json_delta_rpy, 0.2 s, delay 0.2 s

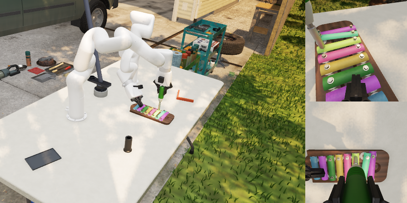R 456 46 175, 1 4 -100, 100 4 1, 35. L 331 -3 49, 78 -26 -56, -31 -95 1, 0. Camera 1058 -1475 1010, -35 80 -49, 88 46 12

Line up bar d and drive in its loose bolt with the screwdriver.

{"right": {"grip": 0.29}, "left": {"grip": 0.01}}
